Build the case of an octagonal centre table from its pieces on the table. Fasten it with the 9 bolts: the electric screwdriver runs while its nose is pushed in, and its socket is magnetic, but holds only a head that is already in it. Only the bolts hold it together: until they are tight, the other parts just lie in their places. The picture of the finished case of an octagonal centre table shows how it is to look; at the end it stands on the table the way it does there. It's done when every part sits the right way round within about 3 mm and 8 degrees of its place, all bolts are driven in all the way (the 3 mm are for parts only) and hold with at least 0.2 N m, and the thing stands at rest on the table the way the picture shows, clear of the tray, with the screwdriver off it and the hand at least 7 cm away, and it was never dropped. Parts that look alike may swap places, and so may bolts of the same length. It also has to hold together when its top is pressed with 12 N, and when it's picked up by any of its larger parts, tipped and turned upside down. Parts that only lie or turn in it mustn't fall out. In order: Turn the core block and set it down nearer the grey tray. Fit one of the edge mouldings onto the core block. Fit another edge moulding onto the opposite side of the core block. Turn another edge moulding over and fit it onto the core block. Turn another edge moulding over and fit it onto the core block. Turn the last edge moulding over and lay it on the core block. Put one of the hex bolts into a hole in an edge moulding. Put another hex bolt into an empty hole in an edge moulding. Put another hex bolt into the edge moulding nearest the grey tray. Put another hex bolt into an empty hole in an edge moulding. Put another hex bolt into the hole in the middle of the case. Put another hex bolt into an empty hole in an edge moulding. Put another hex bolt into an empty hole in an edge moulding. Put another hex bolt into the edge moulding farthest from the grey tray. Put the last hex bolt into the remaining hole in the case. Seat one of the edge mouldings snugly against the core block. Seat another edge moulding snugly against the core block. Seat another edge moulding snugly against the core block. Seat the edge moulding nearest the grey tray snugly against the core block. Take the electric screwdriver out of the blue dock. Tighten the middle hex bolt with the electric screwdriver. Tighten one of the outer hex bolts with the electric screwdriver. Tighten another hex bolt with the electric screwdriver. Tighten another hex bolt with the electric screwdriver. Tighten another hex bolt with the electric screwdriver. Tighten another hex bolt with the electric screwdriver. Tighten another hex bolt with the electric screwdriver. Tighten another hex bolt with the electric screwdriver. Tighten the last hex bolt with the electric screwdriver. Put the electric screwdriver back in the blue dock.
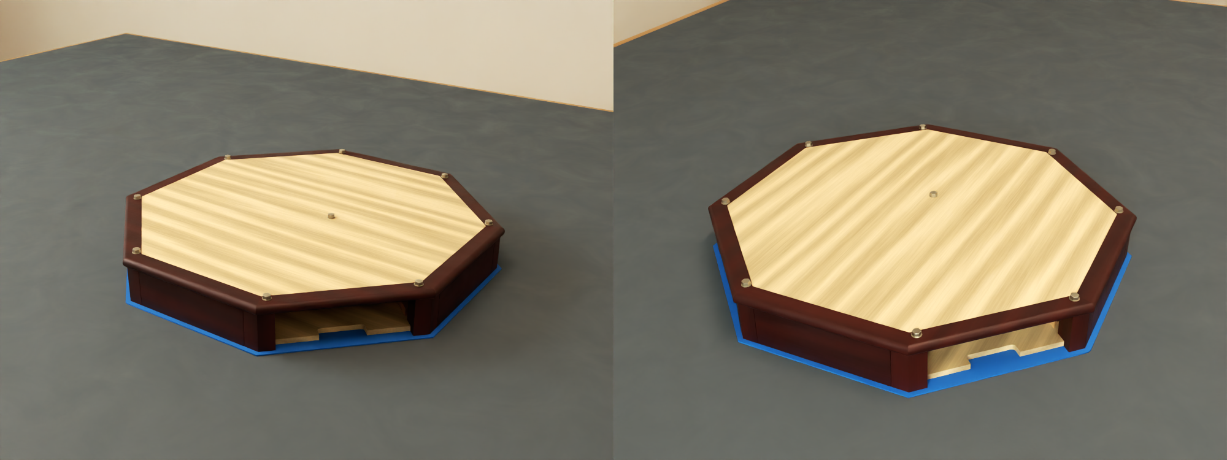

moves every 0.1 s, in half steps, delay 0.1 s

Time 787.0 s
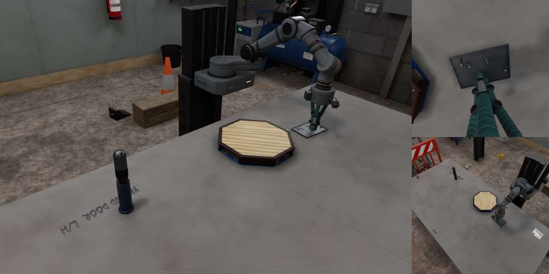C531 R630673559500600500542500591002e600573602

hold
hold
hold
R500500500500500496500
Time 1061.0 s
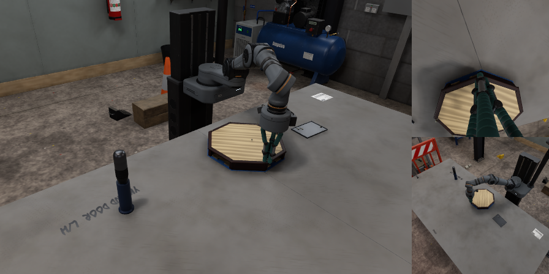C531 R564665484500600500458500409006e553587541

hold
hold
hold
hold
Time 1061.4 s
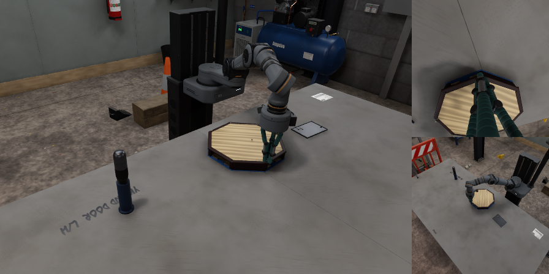C531 R564665484500600500458500409006e553587541

hold
hold
hold
hold
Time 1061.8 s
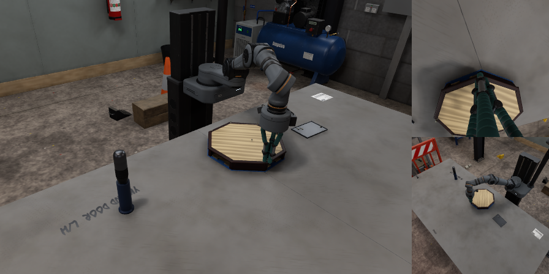C531 R564665484500600500458500409006e553587541

hold
hold
hold
hold
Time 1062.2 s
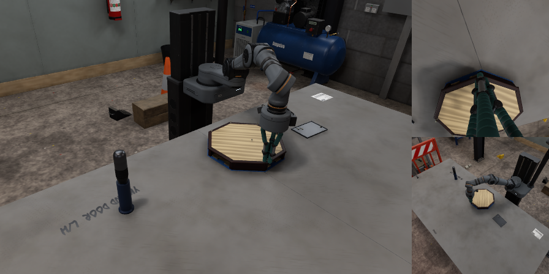C531 R564665484500600500458500409006e553587541

hold
hold
hold
hold
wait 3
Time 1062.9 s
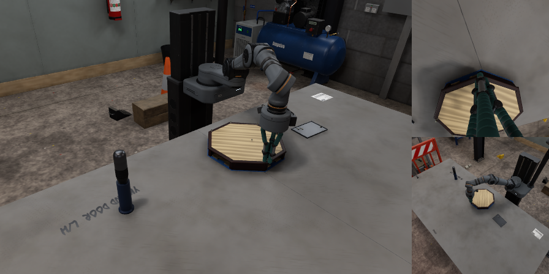C531 R564665484500600500458500409006e553587541

hold
hold
hold
hold
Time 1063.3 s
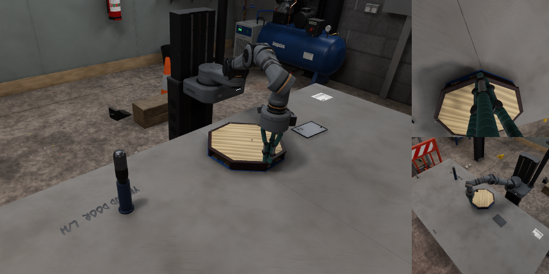C531 R564665484500600500458500409006e553587541

R500502500500500500503
hold
hold
hold
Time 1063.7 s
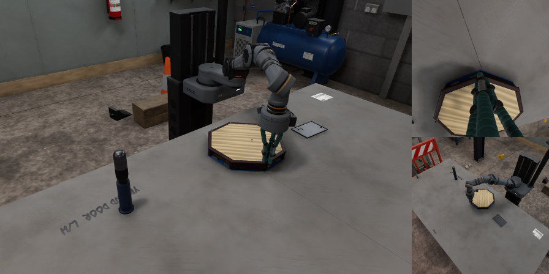C531 R564665484500600500458500409009e553587541

hold
hold
hold
hold
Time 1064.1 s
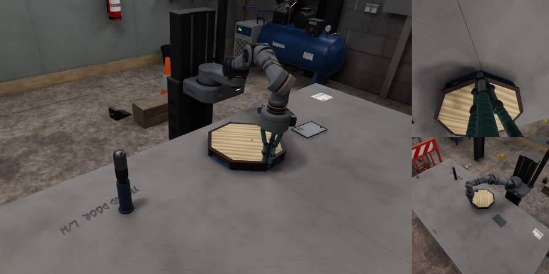C531 R564665484500600500458500409009e553587541

R500500502
hold
R498498502
R498498502
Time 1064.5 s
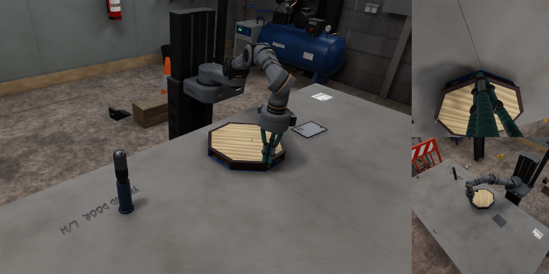C531 R564665484500600500458500409009e553587542

R498498504
R500498504
R500496502
R498496502
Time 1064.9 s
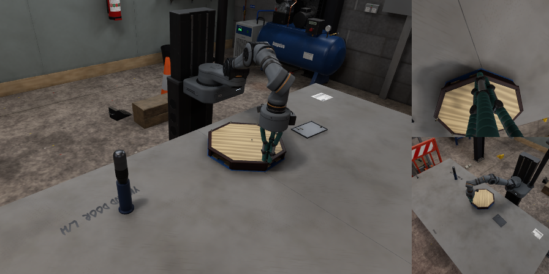C531 R564665485500600500458500409009e553586542

R498498502
R498498504
hold
hold
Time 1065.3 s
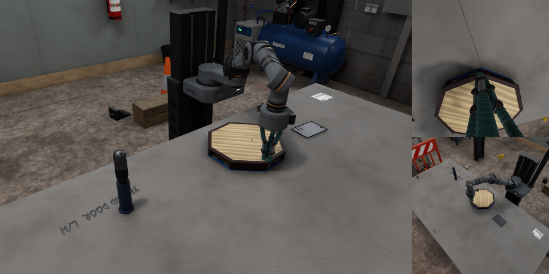C531 R563664485500600500458500409009e552585543

hold
hold
hold
hold
